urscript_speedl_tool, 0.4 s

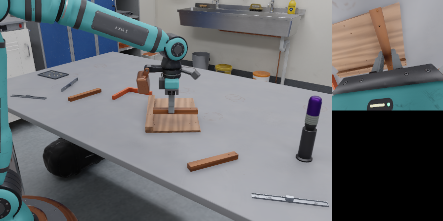R 15 456 1044, -1 100 -1, -1 -1 -100, 21. Base. Camera 526, 0 41 91, 100 1 0

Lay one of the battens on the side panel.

speedl(in_tool([0.000, 0.005, 0.032, 0.01, 0.01, 0.00]), a=5)
rq_move(229)
set_base([0.000, 0.000, 0.000])
